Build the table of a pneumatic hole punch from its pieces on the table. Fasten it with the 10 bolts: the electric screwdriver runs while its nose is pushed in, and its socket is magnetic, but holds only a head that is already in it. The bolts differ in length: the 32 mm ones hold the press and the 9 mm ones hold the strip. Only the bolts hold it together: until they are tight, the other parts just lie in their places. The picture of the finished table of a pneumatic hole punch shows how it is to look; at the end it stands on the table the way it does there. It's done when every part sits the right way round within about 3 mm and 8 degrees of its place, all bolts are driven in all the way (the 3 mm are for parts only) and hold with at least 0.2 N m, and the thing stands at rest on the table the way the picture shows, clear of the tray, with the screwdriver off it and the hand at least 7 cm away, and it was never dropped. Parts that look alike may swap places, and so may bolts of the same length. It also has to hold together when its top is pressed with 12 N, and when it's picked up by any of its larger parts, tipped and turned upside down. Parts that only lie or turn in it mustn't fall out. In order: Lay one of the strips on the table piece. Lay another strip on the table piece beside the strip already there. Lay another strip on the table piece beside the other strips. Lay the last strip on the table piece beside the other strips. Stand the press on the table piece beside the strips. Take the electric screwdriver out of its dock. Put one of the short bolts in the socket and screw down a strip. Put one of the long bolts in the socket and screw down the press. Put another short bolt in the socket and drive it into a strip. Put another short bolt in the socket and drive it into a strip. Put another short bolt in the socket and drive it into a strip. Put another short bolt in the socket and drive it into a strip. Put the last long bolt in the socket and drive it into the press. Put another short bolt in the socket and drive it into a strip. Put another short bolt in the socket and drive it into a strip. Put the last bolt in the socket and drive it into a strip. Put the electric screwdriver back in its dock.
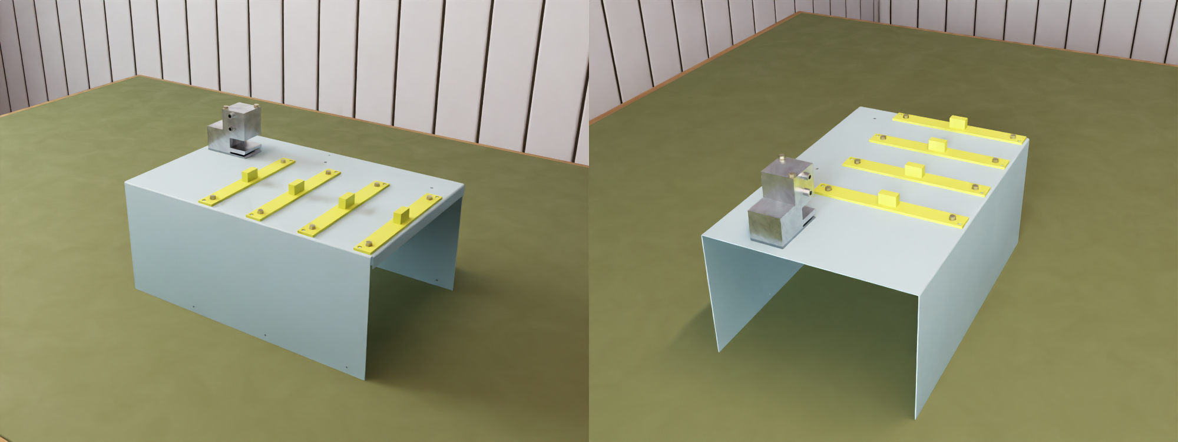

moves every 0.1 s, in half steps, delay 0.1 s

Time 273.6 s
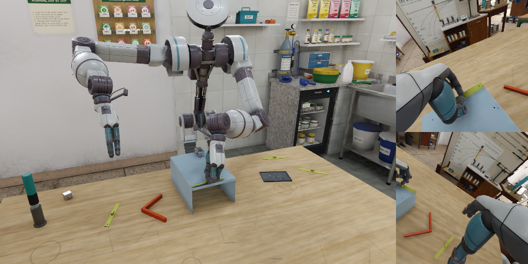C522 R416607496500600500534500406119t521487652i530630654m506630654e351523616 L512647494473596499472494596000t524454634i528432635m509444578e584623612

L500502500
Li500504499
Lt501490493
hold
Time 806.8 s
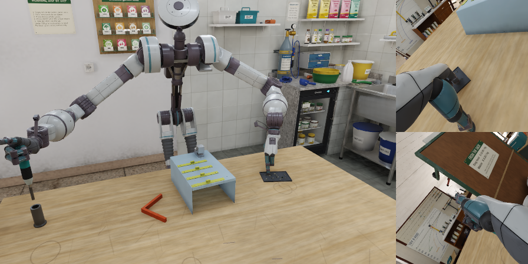C522 R353601461580499440440501420000t585617598i532556589m507556590e331604628 L597675581504598518517481597075t521507654i521377655m509445592e624594705

L510498495
L508492494
L506484494
L508476492
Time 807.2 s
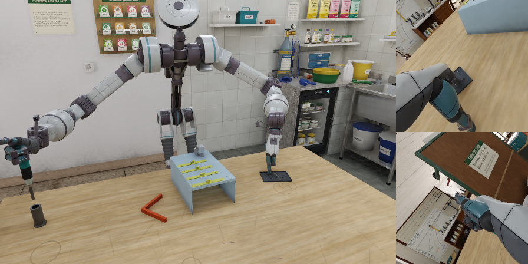C522 R353601461580499440440501420000t585617598i532556589m507556590e331604628 L599675580504598518517481597075t521507654i521377655m509445592e624594704

L513474489
L513480489
L508490492
L504496498
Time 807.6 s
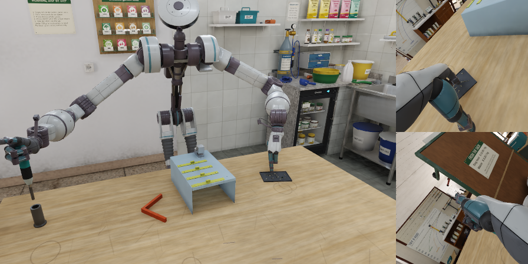C522 R353601461580499440440501420000t585617598i532556589m507556590e331604628 L601670578504598518517481597075t521507654i521377655m509445592e625593703

hold
hold
hold
hold
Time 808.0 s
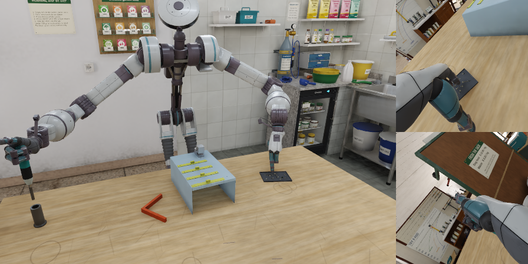C522 R353601461580499440440501420000t585617598i532556589m507556590e331604628 L601669577504598518517481597075t521507654i521377655m509445592e625593703

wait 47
L506498504
L510496509
L515496513
L519498517500500502500
L523502517
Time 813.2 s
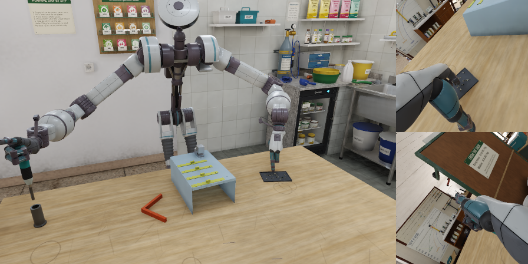C522 R353601461580499440440501420000t585617598i532556589m507556590e331604628 L603669579504598518517481597075t521507654i521377655m509445592e626592704

L521504515
L513504511
L506502506
L502502502
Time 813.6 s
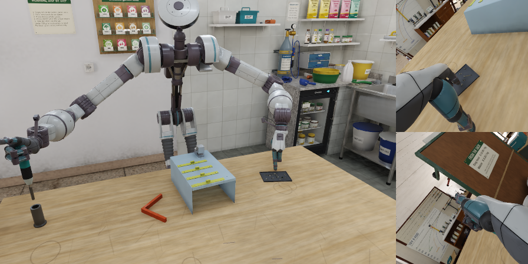C522 R353601461580499440440501420000t585617598i532556589m507556590e331604628 L606669582503598518517481597075t521507654i521377655m509445592e627590707

hold
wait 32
L500500502
L498502504
L494510508
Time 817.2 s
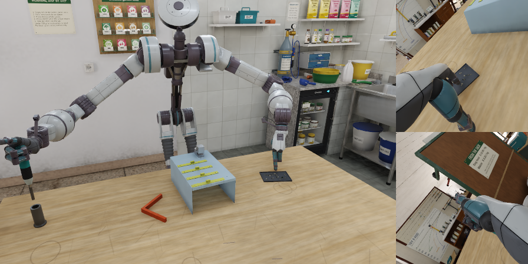C522 R353601461580499440440501420000t585617598i532556589m507556590e331604628 L607670582503598518517481597075t521507654i521377655m509445592e627590707

L489516511
L487522511
L492520508
L496516504
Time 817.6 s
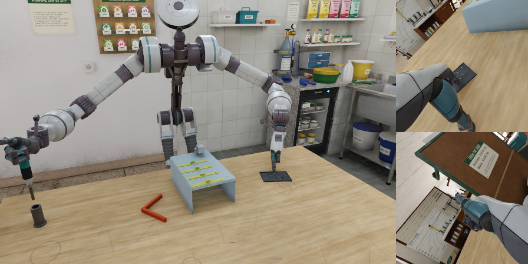C522 R353601461580499440440501420000t585617598i532556589m507556590e331604628 L605672584503598518517481597075t521507654i521377655m509445592e626591709

L498512502
L500506498
L500502494
L501498490
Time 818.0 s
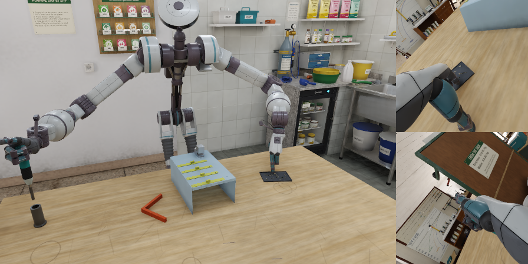C522 R353601461580499440440501420000t585617598i532556589m507556590e331604628 L604675584503598518517481597075t521507654i521377655m509445592e626592709

L501498490
L502490492
L504482494
L509476490
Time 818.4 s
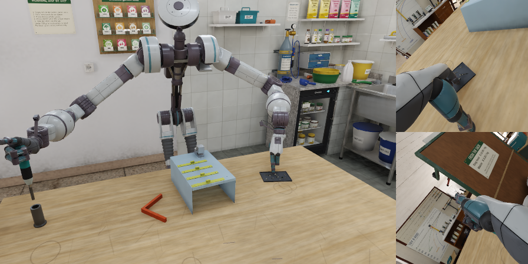C522 R353601461580499440440501420000t585617598i532556589m507556590e331604628 L604675582503598518517481597075t521507654i521377655m509445592e626593707

L515476489
L515482489
L510490493
hold
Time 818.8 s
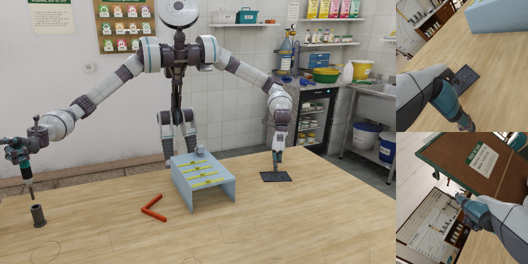C522 R353601461580499440440501420000t585617598i532556589m507556590e331604628 L607670580503598518517481597075t521507654i521377655m509445592e626591705

hold
hold
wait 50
L500498498500502500500
L500498496500504500500
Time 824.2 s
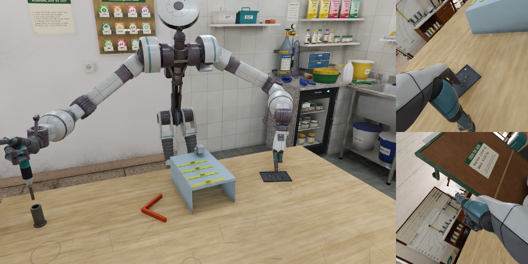C522 R353601461580499440440501420000t585617598i532556589m507556590e331604628 L607670579503598518517481597075t521507654i521377655m509445592e626591705

L500494492498508502500t500498500i500503500
L501492488496512504500t500494500i500507500e502492492
L501490484496514504500t500491500i500509500
L503490482496518504500t500490500i500510500
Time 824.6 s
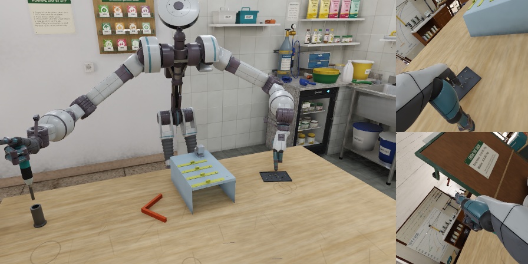C522 R353601461580499440440501420000t585617598i532556589m507556590e331604628 L607668577503599516524483596068t521503654i521383655m509445592e626591704

L501490480496520504500t500490500i500510500
L501486476494522506500t500491499i500510496
L501486476494522506500t500492497i501510491
L501490476496522506500t501491491i502509486
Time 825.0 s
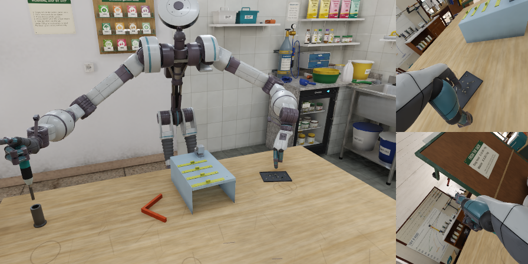C522 R353601461580499440440501420000t585617598i532556589m507556590e331604628 L607666573502599513537488592048t522490653i522398652m509445592e626591701

L503490476496522506500t502490485i503508485
L501492476494522506500t502491483i502508490
L501496478494522504500t501492489i501509496
L501500478496520504500t500492495i501510499
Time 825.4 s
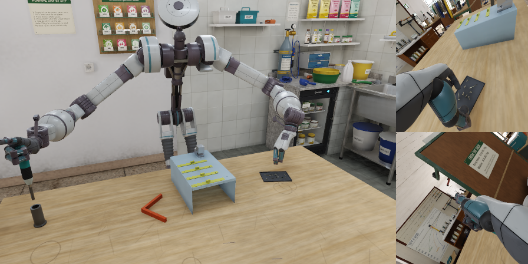C522 R353601461580499440440501420000t585617598i532556589m507556590e331604628 L607664568500600509552493585029t524477636i525410636m509445592e624592696

L503506478496520504500t500491499i501511500
L503512476496522506500t500493500i501510500
L501516476494522506500t500495500i501510500
L501518476494522506500t500494500i500505500
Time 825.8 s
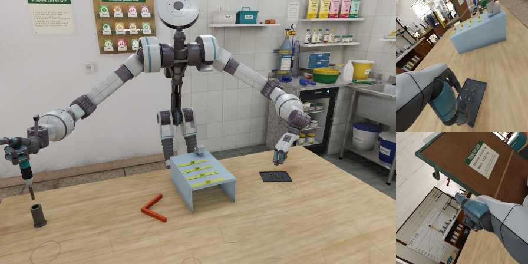C522 R353601461580499440440501420000t585617598i532556589m507556590e331604628 L608666563498600506564497577012t524467634i526423636m509446592e622595689

L503520478494522504500t500492500i500504500
L503520478496522504500t500491500i500502500
L501520478496520504500t500501499i500503499
L501520476496520504500t501495496i502509496m500500498
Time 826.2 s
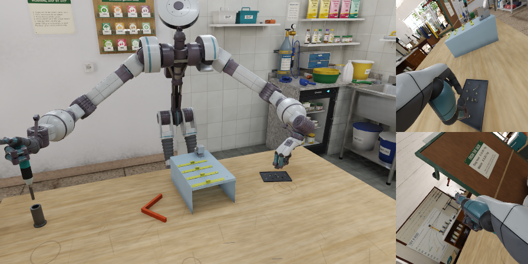C522 R353601461580499440440501420000t585617598i532556589m507556590e331604628 L608670558495600502575502566001t524458634i527428636m509446592e618598681

L503524480496518504500t502488493i503514492m500501496
L503526482496516504500t502486494i503512493
L503526486496512502500t499500503i498492504m500500503
L500528492498508500500t499502503i498491504
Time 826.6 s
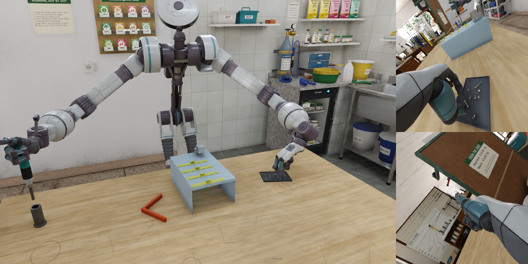C522 R353601461580499440440501420000t585617598i532556589m507556590e331604628 L608675554492600500583507556000t525452630i531437631m509446589e613601673

L500524496500506500500i497493504
L500518500
L500510500t500501501
Li499500500
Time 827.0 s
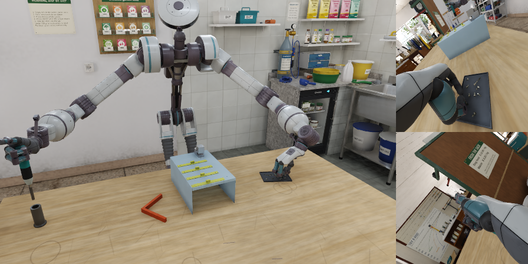C522 R353601461580499440440501420000t585617598i532556589m507556590e331604628 L608679553492600500584507553000t524454633i528429636m509446593e610602668

hold
hold
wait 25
L500502502
hold
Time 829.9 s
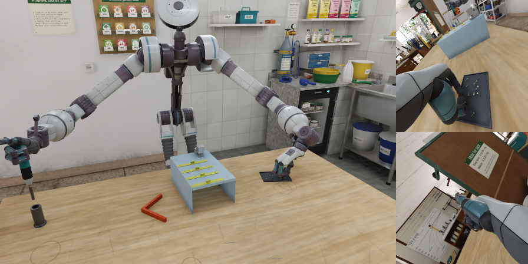C522 R353601461580499440440501420000t585617598i532556589m507556590e331604628 L608679553492600500584507553000t524455633i527429636m509446593e610603668

L496502506
L489502513
L485504517e512500527
L487508515498500500500
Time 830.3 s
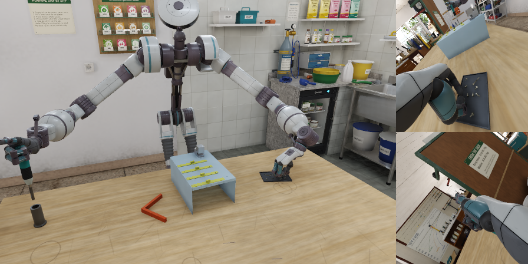C522 R353601461580499440440501420000t585617598i532556589m507556590e331604628 L607680554492600500584507553000t524455633i527429636m509446593e610603670

L494510508
L496510504
L496506500500500500500
L492504498
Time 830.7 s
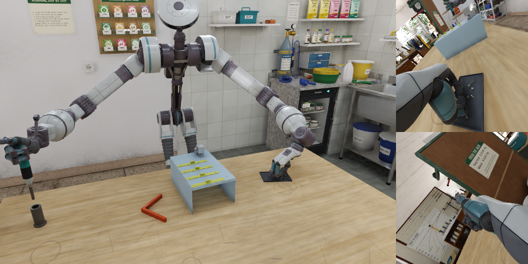C522 R353601461580499440440500420000t585617598i532556589m507556590e331604628 L605682556492600499584507553000t524455633i527429636m509446593e611604673

L490500495
L490500495
L492496498
L496492496
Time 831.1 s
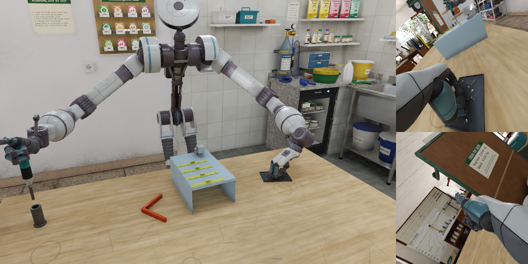C522 R353601461580499440440501420000t585617598i532556589m507556590e331604628 L604682556492600499584507553000t524455633i527429636m509446593e611604672

L504486494
L515486487
L519490481
L515496485
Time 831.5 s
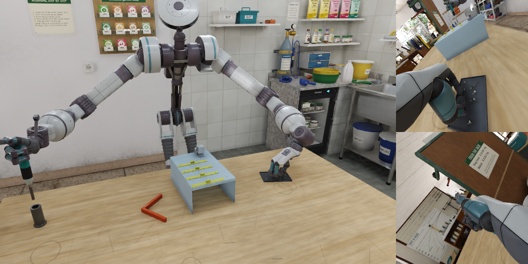C522 R353601461580499440440501420000t585617598i532556589m507556590e331604628 L604680554492600499584507553000t524455633i527429636m509446593e611603671

L508500492
hold
L502498498
hold
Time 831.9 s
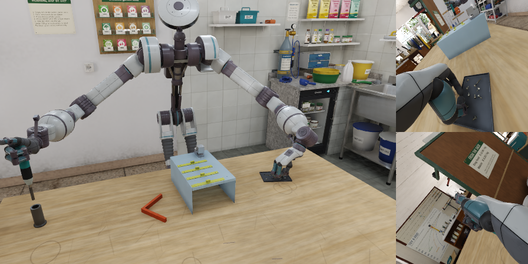C522 R353601461580499440440501420000t585617598i532556589m507556590e331604628 L606680552492600499584507553000t524455633i527429636m509446593e610603668

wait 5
Ri500500494
hold
hold
Ri501500493
hold
hold
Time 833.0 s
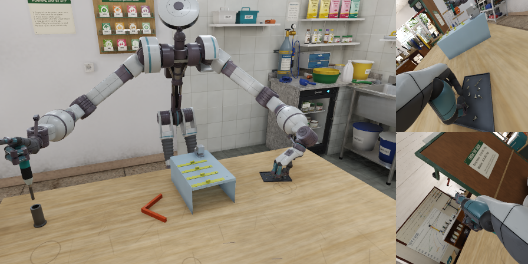C522 R353601461580499440440501420000t585617598i532555589m507556590e331604628 L606680552492600499584507553000t524455633i527429636m509446593e610603668

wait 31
L502498502500498500500
L510496507500494500500
L517494511500488500500
L531494516500480500500
L543496523500474500500
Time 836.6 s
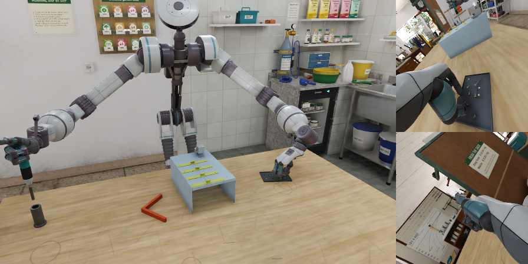C522 R353601461580499440440501420000t585617598i532555589m507556590e331604628 L608679553493600499582507557000t524455633i527429636m509446593e611603670

L550498527500470500500
L550502527498468500500
L541504522498472500500e517494545
L529506518498480500500
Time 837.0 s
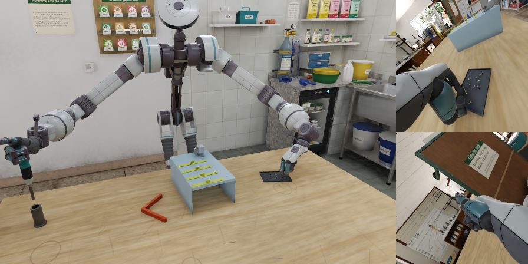C522 R353601461580499440440501420000t585617598i532555589m507556590e331604628 L617678557493600498569507572000t524455633i527429636m509446593e615602680

L515504509500490500500
L508506506500494500500
hold
hold
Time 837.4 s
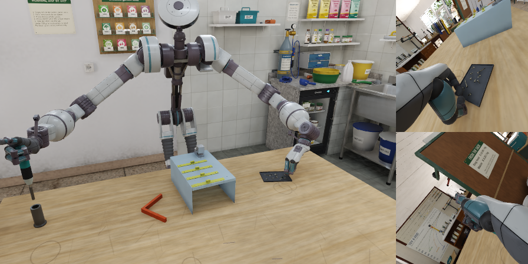C522 R353601461580499440440501420000t585617598i532555589m507556590e331604628 L621679560493600497562507579000t524455633i527429636m509446593e617602685

hold
L500500500
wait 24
L500500502
L496500504
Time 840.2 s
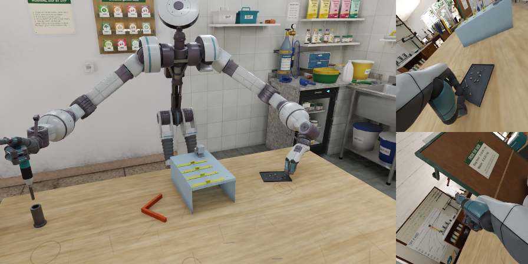C522 R353601461580499440440501420000t585617598i532555589m507556590e331604628 L621679560493600496562507578000t524455633i527429636m509446593e617602685

L490500507
L481502511500498500500
L477504513
L477508513
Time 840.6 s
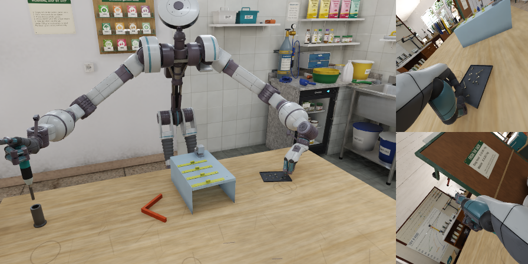C522 R353601461580499440440501420000t585617598i532555589m507556590e331604628 L619680561493600496561507579000t524455633i527429636m509446593e617602687

L485510509500498500500
L494512504
L498508500500492502500
L498504498500482502500
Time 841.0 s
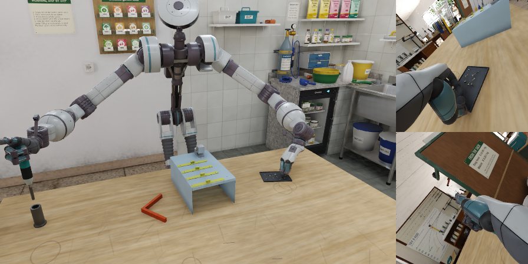C522 R353601461580499440440501420000t585617598i532555589m507556590e331604628 L616681563494600496560507580000t524455633i527429636m509446593e617603690

L498502498500466500500
L496500496500454498500
L496500496500446500500e516486539
L498498496498442500500
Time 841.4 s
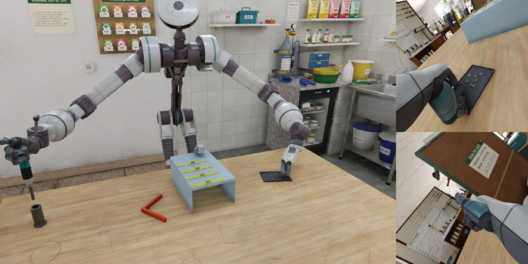C522 R353601461580499440440501420000t585617598i532555589m507556590e331604628 L616682562494600496542506590000t524455633i527429636m509446593e618602694

L498500496498442500500
L496502496498442500500
L496498494498448498500
L498496496498456498500
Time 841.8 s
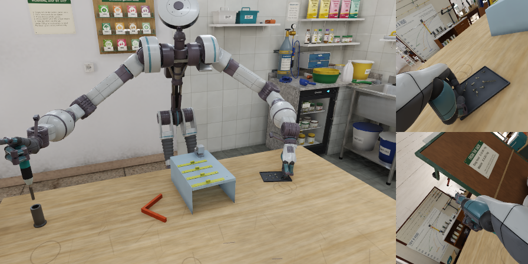C522 R353601461580499440440501420000t585617598i532555589m507556590e331604628 L615682561496600494504506600000t524455633i527429636m509446593e620601700

L504490498498470498500
L508488502
L518486507500496498500
L529490514
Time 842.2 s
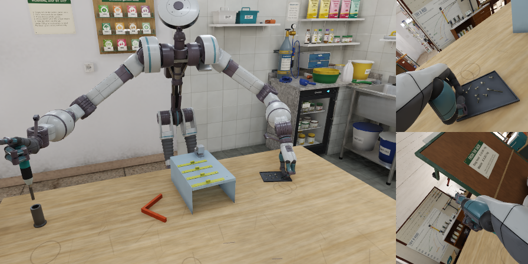C522 R353601461580499440440501420000t585617598i532555589m507556590e331604628 L616681560498600492482507598000t524455633i527429636m509446593e618605702

L529496514
L519500511
hold
L504500502
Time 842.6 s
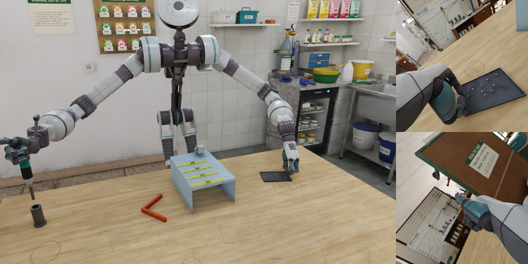C522 R353601461580499440440500420000t585617598i532555589m507556590e331604628 L620679562498600492482507598000t524455633i527429636m509446593e619603704

hold
hold
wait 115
L500502500
L496502498500500502500
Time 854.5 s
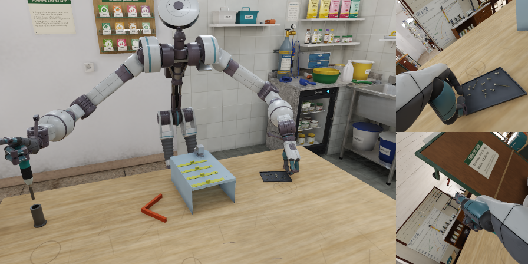C522 R353601461580499440440501420000t585617598i532555589m507556590e331604628 L621679563498600493482507598000t524455633i527429636m509446593e619603704

L494504498500500504500
L490504495500500506500
L490506495502500506500
L488508493502502506500
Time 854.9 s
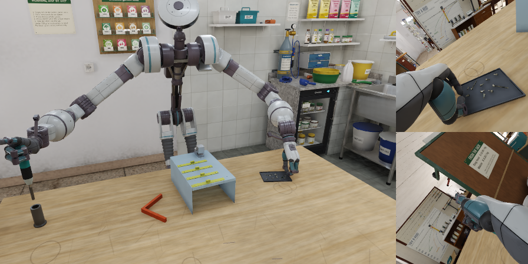C522 R353601461580499440440501420000t585617598i532555589m507556590e331604628 L619680562495600493482506598000t524455633i527429636m509446593e619603704

L490510493500502506500
L492510496
L496508498500500502500
L498504500
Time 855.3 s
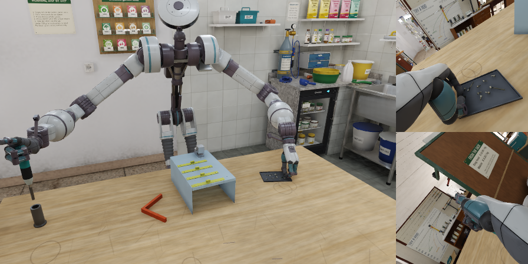C522 R353601461580499440440501420000t585617598i532555589m507556590e331604628 L617682561492599493482505598000t524455633i527429636m509446593e618604702

L500504502
hold
hold
hold
L500500500
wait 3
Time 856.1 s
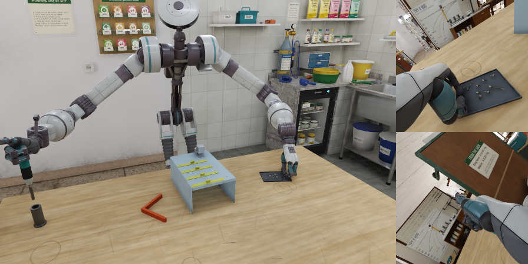C522 R353601461580499440440501420000t585617598i532555589m507556590e331604628 L617683561492599493482505598000t524455633i527429636m509446593e618605702

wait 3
L500502500
hold
Lt500499500i500502500
L500502502t500495500i501505500
L500504502i501505500
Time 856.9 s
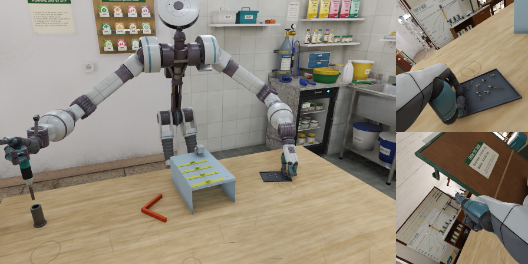C522 R353601461580499440440501420000t585617598i532555589m507556590e331604628 L617683561492599493482505598000t524454633i527430636m509446593e618605702

Lt500495500i501504500
L502504500t500499499i500502499m500500499
Lt501496498i501505497m500500497
Lt501494496i501507496m500501496
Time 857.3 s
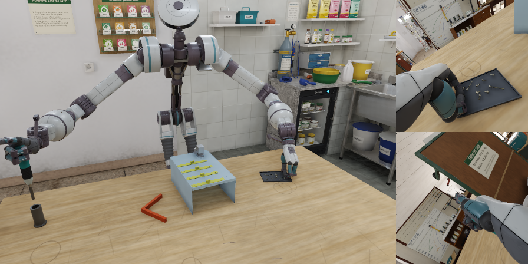C522 R353601461580499440440501420000t585617598i532555589m507556590e331604628 L617684561492599493482505598000t524450633i528434635m509446593e618605702

Lt501495497i501506497m500500496
Lt500497499i500503499m500500496
Lm500500496
Lm500500497
